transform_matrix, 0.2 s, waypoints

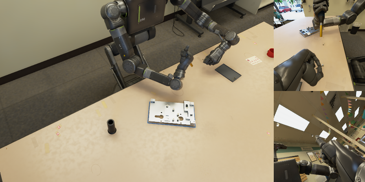R 373 41 257, -87 30 39, 48 64 60, 0, tips 67 94 79, 21 35 71, 5 30 67, -11 26 62, -27 39 74. L 399 257 54, -46 -24 -86, -49 87 2, 0, tips 18 -38 106, 19 -52 108, 6 -44 69, -10 -42 62, -22 -40 55. Base. Camera 1072 -720 1057, -54 35 -77, 54 84 0
right matrix: 0.068 0.482 -0.874 0.373 -0.712 0.637 0.296 0.041 0.699 0.602 0.386 0.257; gripper: 0.000; thumb: 0.067 0.094 0.079; index: 0.021 0.035 0.071; middle: 0.005 0.030 0.067; ring: -0.011 0.026 0.062; little: -0.027 0.039 0.074
left matrix: -0.740 -0.493 -0.458 0.399 -0.430 0.870 -0.242 0.257 0.518 0.018 -0.855 0.054; gripper: 0.000; thumb: 0.018 -0.038 0.106; index: 0.019 -0.052 0.108; middle: 0.006 -0.044 0.069; ring: -0.010 -0.042 0.062; little: -0.022 -0.040 0.055
base: 0.000 0.000 0.000

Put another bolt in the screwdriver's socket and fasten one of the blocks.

right matrix: 0.064 0.482 -0.874 0.373 -0.708 0.639 0.301 0.041 0.703 0.600 0.382 0.258; thumb: 0.064 0.096 0.080; index: 0.022 0.035 0.068; middle: 0.005 0.032 0.060; ring: -0.012 0.028 0.057; little: -0.028 0.039 0.071
left matrix: -0.636 -0.594 -0.493 0.401 -0.486 0.805 -0.342 0.237 0.599 0.022 -0.800 0.058; thumb: 0.018 -0.040 0.105; index: 0.019 -0.049 0.106; ring: -0.010 -0.041 0.061; little: -0.021 -0.040 0.056
